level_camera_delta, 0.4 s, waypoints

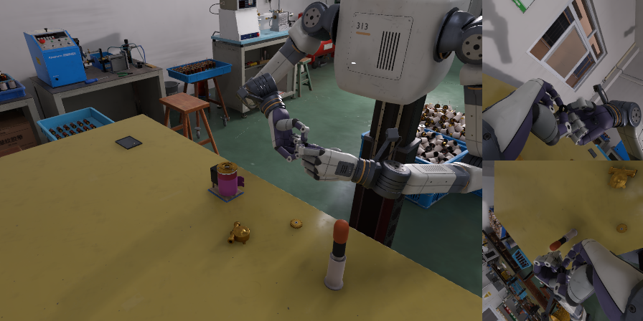R 153 387 728, 70 -2 -71, -24 94 -26, 5, tips 17 33 106, 18 61 107, 7 45 65, -10 41 59, -21 41 53. L 139 390 735, -68 -1 73, 69 34 64, 5, tips 18 -33 106, 18 -62 107, 6 -45 65, -10 -42 57, -21 -41 52. Base. Camera 712, -1 50 86, 100 2 0

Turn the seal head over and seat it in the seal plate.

R500500500500500500495t500502499i500496498m500500500r499500500l501499501 L500500500498500499497t500499499i500503499m500500500r500501500l500500500 B500500500
